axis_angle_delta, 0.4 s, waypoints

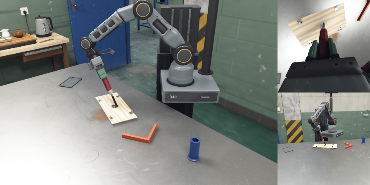R 130 -429 940, 24 39 -89, 89 28 36, 28. Base. Camera 1337 -185 1477, -88 -4 -47, -3 100 -2

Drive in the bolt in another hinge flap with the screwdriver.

position: -0.2 0.0 0.4; rotation: -0.76 0.64 0.08 0.3; gripper: 0.0
base: 0.0 0.0 0.0
